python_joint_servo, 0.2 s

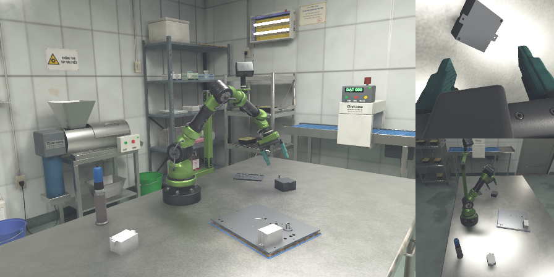R joints -13 35 66 107 -83 72 -23, 260 374 902, 40 9 -91, 86 32 41, 81. Camera 948 -901 1259, -65 74 -18, 75 66 -2
arm.servo_j([-0.230, 0.605, 1.154, 1.871, -1.450, 1.256, -0.406])
arm.gripper.move(0.081)

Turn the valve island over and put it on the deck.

arm.servo_j([-0.024, 0.586, 1.266, 1.976, -1.365, 1.047, -0.096])
